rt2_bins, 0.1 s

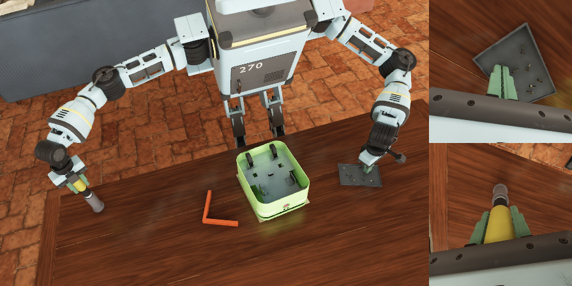R 347 -785 923, -1 0 -100, -50 87 1, 36. L 512 278 776, 0 0 -100, 38 -92 0, 2. Base. Camera 1095 -323 1862, -64 5 -77, 23 97 -13

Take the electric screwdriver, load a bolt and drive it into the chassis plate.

0 128 128 128 128 128 128 196 128 128 128 128 128 128 255 128 128 128
